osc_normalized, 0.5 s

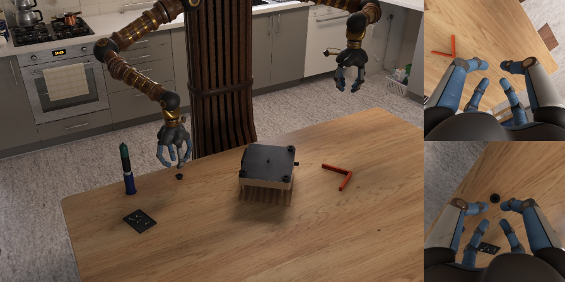R 508 -517 857, -1 1 -100, 100 0 -1, 44, tips 0 -32 179, 32 0 179, 0 32 179, -32 0 178. L 605 280 1059, 0 0 -100, -100 0 0, 44, tips 0 32 179, 32 0 179, 0 -32 179, -32 0 179. Base. Camera 1919 -975 1832, -78 35 -51, 43 90 -4

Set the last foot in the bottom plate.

[0.000, -0.002, -0.080, 0.000, 0.000, 0.000, 0.55, 0.000, 0.000, 0.000, 0.000, 0.000, 0.000, 0.000, 0.000, 0.000, 0.000, 0.000, 0.000, 0.000, 0.000, 0.000, 0.000, 0.000, 0.000, 0.54, 0.000, 0.000, 0.000, 0.000, 0.000, 0.000, 0.000, 0.000, 0.000, 0.000, 0.000, 0.000, 0.000, 0.000, 0.000]
